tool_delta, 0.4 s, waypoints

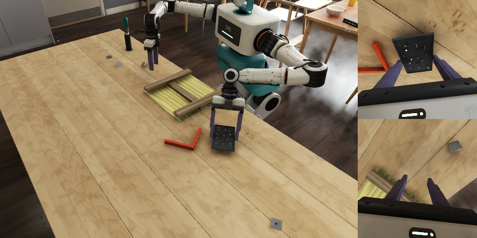R -147 756 1353, -1 100 0, 29 1 96, 62. L 188 795 812, -9 89 -45, 99 1 -17, 96. Base. Camera 839, 0 65 76, 100 1 0

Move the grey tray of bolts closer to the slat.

R500500500500500500500 L555504484505501510490 B500500500
